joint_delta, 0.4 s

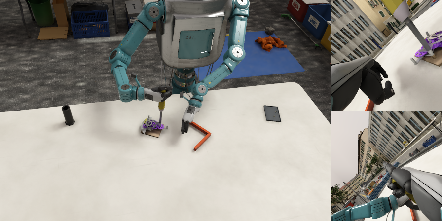R joints 34 42 -16 80 136 -68 4, 509 -215 999, -34 94 4, 94 34 5, 0, tips 68 94 79, 22 41 72, 5 35 62. L joints 70 -12 -87 47 12 -34 63, 614 -170 794, 30 -18 -94, -81 48 -35, 3, tips 17 -34 107, 18 -61 108, 6 -43 74. Torso joints 261. Base. Camera 1457 -476 1876, -67 16 -72, 20 98 4

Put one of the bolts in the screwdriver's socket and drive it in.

R493486499473507488491500t496502501i500501493m500503493 L502495500489505505496501t500500500i500500500m500500500
